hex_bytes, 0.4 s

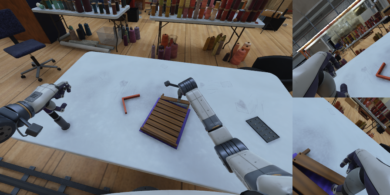R 220 610 528, 0 100 0, 32 0 95, 33, tips 15 13 125, 15 78 126, 6 44 74, -10 40 66, -21 39 59. L -319 384 327, 18 82 55, -25 57 -78, 27, tips 16 -18 106, 16 -76 107, 6 -43 75, -10 -40 66, -21 -39 59. Base. Head -3 49. Camera 685, 0 76 65, 100 0 0

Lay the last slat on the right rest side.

8C87F68B58047F6775DAC8068947E081472A7D98007FD7DF8028067DE7FC8007E7800800800800800800B92800800800800800800800800800800800800800800800800800800800800
